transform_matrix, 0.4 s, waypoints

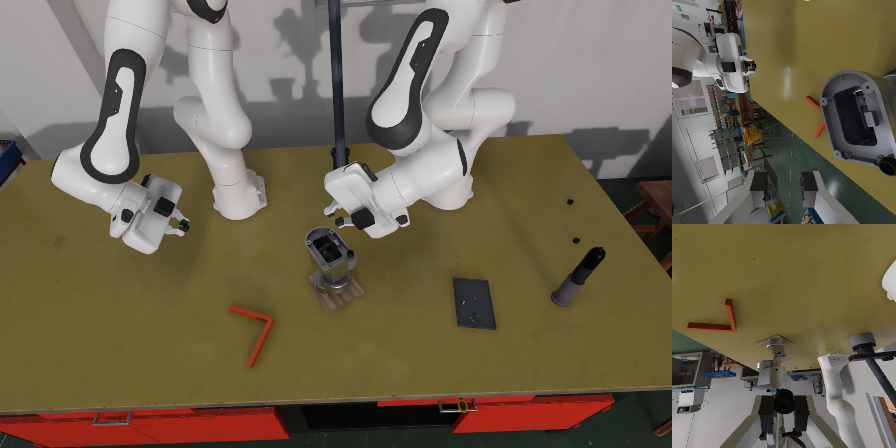R 350 -413 218, 0 68 -73, -99 7 7, 16. L 434 -18 316, 1 -85 -52, -1 52 -85, 27. Camera 969 -6 884, -67 -2 -74, 2 100 -4
right matrix: -0.104 -0.995 -0.004 0.350 -0.731 0.073 0.679 -0.413 -0.675 0.073 -0.734 0.218; gripper: 0.016
left matrix: -1.000 -0.015 0.009 0.434 -0.015 0.519 -0.855 -0.018 0.008 -0.855 -0.519 0.316; gripper: 0.027

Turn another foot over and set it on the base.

right matrix: -0.069 -0.998 -0.004 0.383 -0.514 0.033 0.857 -0.310 -0.855 0.061 -0.515 0.263; gripper: 0.000
left matrix: -1.000 -0.002 0.005 0.431 -0.005 0.050 -0.999 -0.041 0.002 -0.999 -0.050 0.332
